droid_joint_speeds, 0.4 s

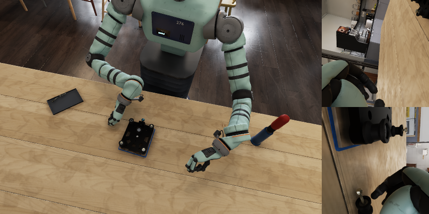R joints 45 29 -52 109 40 -130 79, 504 -146 781, 13 -59 -79, 98 21 0, 21, tips 12 16 104, 13 63 106, 5 37 62. L joints 36 36 0 94 79 -66 -37, 638 266 884, 58 -2 -81, -46 82 -34, 5, tips 14 -27 90, 15 -53 91, 5 -36 62. Torso joints 191. Base. Camera 846 158 1554, -53 -12 -84, -32 94 7

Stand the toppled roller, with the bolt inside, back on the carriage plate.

[0.00, 0.00, -0.03, -0.03, -0.04, 0.06, 0.00, 0.74, 0.000, 0.000, 0.000, 0.000, 0.000, 0.000, 0.000, 0.000, 0.000, 0.00, 0.00, 0.00, 0.00, 0.00, 0.00, 0.00, 0.94, 0.000, 0.000, 0.000, 0.000, 0.000, 0.000, 0.000, 0.000, 0.000, 0.000, 0.000, 0.000, 0.000]
